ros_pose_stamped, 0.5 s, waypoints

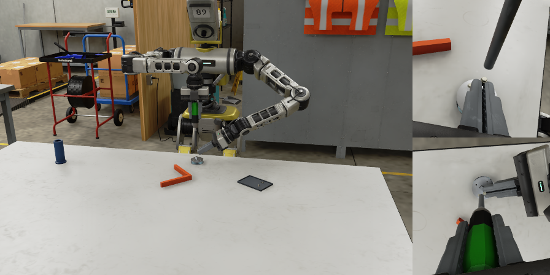R 387 27 210, 1 0 -100, -17 99 0, 27. L 385 47 53, 23 -83 -51, -97 -26 -1, 2. Base. Camera 2005 431 697, -92 -20 -33, -21 98 -1
right_pose: {position: {x: 0.3874, y: 0.0270, z: 0.2100}, orientation: {x: -0.083, y: 0.997, z: 0.000, w: 0.003}}
right_gripper: {position: 0.0270}
left_pose: {position: {x: 0.3853, y: 0.0465, z: 0.0528}, orientation: {x: 0.688, y: -0.529, z: 0.396, w: 0.299}}
left_gripper: {position: 0.0018}
base: {forward: 0.0000, left: 0.0000, turn_left: 0.000}

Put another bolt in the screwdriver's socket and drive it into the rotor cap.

right_pose: {position: {x: 0.3862, y: 0.0282, z: 0.2102}, orientation: {x: -0.083, y: 0.997, z: 0.000, w: 0.003}}
right_gripper: {position: 0.0002}
left_pose: {position: {x: 0.3856, y: 0.0439, z: 0.0531}, orientation: {x: 0.688, y: -0.530, z: 0.396, w: 0.298}}
left_gripper: {position: 0.0028}
base: {forward: 0.0001, left: 0.0000, turn_left: 0.000}
